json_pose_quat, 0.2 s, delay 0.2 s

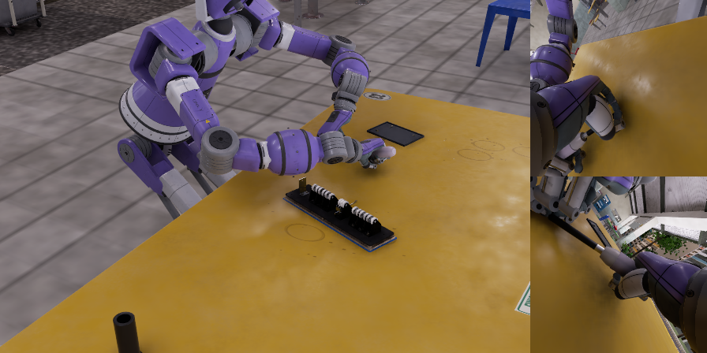R 615 46 6, 40 38 -84, 3 91 42, 0, tips 35 64 102, 20 40 65, 5 39 65, -10 37 58. L 460 59 -3, 28 -10 -95, 34 94 0, 0, tips 19 -42 105, 19 -54 106, 7 -45 63, -10 -43 56. Base. Camera 1275 -1522 905, -49 73 -48, 84 54 -3
{"right": {"position": [0.615, 0.046, 0.006], "rotation": [0.196, 0.058, 0.956, 0.209], "gripper": 0.000, "thumb": [0.035, 0.064, 0.102], "index": [0.020, 0.040, 0.065], "middle": [0.005, 0.039, 0.065], "ring": [-0.010, 0.037, 0.058]}, "left": {"position": [0.460, 0.059, -0.003], "rotation": [0.150, 0.170, 0.974, -0.027], "gripper": 0.000, "thumb": [0.019, -0.042, 0.105], "index": [0.019, -0.054, 0.106], "middle": [0.007, -0.045, 0.063], "ring": [-0.010, -0.043, 0.056]}, "base": [0.000, 0.000, 0.000]}

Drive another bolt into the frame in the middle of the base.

{"right": {"position": [0.612, 0.047, 0.002], "rotation": [0.200, 0.057, 0.956, 0.208], "thumb": [0.034, 0.065, 0.101], "index": [0.021, 0.046, 0.058], "middle": [0.006, 0.047, 0.059], "ring": [-0.010, 0.045, 0.052]}, "left": {"position": [0.462, 0.058, -0.004], "rotation": [0.152, 0.170, 0.973, -0.026], "thumb": [0.018, -0.045, 0.104], "index": [0.020, -0.050, 0.105], "middle": [0.007, -0.044, 0.063]}}
